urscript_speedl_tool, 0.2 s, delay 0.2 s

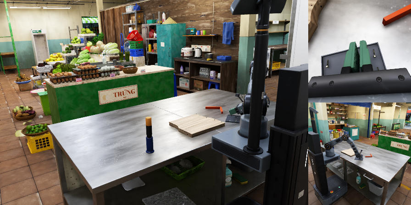R 560 608 1757, -76 49 43, 49 -1 87, 6. Base. Camera 1415, -1 28 96, 100 4 0

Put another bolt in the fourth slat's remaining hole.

speedl(in_tool([0.111, -0.179, 0.087, 0.06, -0.63, -0.03]), a=5)
rq_move(255)
set_base([0.000, 0.000, 0.00])
